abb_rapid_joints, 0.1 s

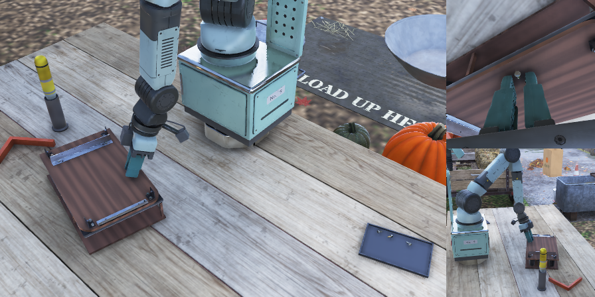R joints -25 43 -14 137 26 -16 24, 375 -10 93, 30 -20 -93, 56 83 0, 14. Camera 835 708 871, -56 -51 -66, -67 75 -1
MoveAbsJ [-24.6,43.5,-13.8,137.1,26.2,-15.6,23.9], vmax, fine, tool0;
g_MoveTo 14.1;

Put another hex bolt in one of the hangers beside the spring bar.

MoveAbsJ [-35.1,48.6,-15.8,141.6,36.0,-32.7,26.2], vmax, fine, tool0;
